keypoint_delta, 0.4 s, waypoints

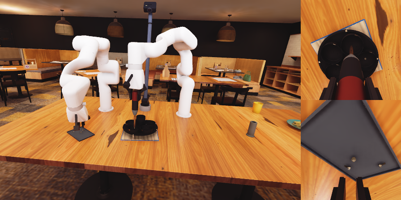R -397 425 816, -10 89 44, -96 3 -27, 14. L -75 240 813, 1 100 1, -93 0 37, 37. Camera 488, 1 30 95, 100 -4 0

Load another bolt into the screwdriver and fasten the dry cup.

R499521506498501499498500499 L500498500534500486465501513
